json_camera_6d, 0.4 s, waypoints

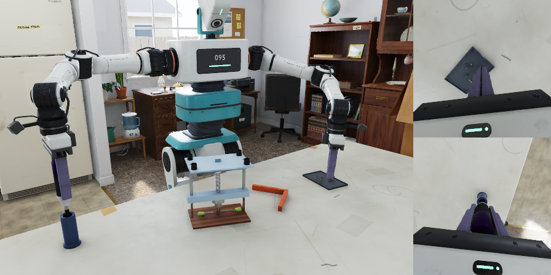R -381 144 845, 2 96 29, -58 -22 78, 37. L 470 141 1201, -2 96 28, -25 27 -93, 2. Base. Camera 542, -2 -96 -29
{"right": {"position": [-0.381, 0.144, 0.845], "rotation": [-0.811, 0.185, -0.555, -0.585, -0.223, 0.780], "gripper": 0.037}, "left": {"position": [0.470, 0.141, 1.201], "rotation": [0.968, 0.086, -0.236, -0.251, 0.265, -0.931], "gripper": 0.002}, "base": [0.000, 0.000, 0.000]}

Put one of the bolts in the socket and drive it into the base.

{"right": {"position": [-0.373, 0.069, 0.828], "rotation": [-0.811, 0.185, -0.555, -0.585, -0.224, 0.780], "gripper": 0.027}, "left": {"position": [0.430, 0.117, 1.193], "rotation": [0.756, 0.323, -0.569, -0.610, 0.036, -0.791], "gripper": 0.000}, "base": [0.000, 0.000, 0.000]}
